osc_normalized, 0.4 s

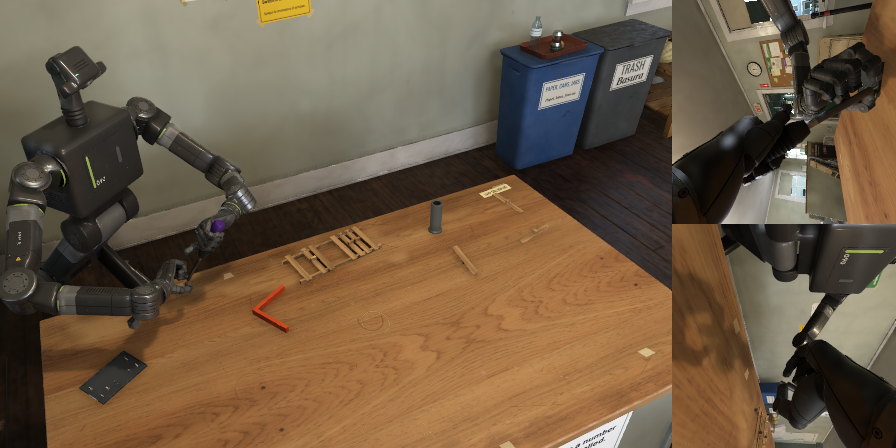R 450 -143 878, 30 75 -59, -81 52 26, 3, tips 18 34 106, 18 61 108, 6 43 74, -10 41 66, -21 39 59. L 556 -144 1000, 57 -72 -40, 56 69 -45, 0, tips 65 -96 79, 21 -31 76, 5 -27 65, -11 -26 61, -29 -45 74. Base. Camera 1435 -1077 2001, -38 71 -59, 90 44 -5

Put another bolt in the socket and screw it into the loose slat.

[-0.006, 0.003, 0.003, -0.001, -0.002, 0.000, 0.92, 0.000, 0.000, 0.000, 0.000, 0.000, 0.000, 0.000, 0.000, 0.000, 0.000, 0.000, 0.000, 0.000, 0.000, 0.000, -0.009, 0.004, 0.004, 0.002, -0.002, -0.006, 1.00, 0.000, 0.000, 0.000, 0.000, 0.000, 0.000, 0.000, 0.000, 0.000, 0.000, 0.000, 0.000, 0.000, 0.000, 0.000, 0.237, 0.277, 0.147]
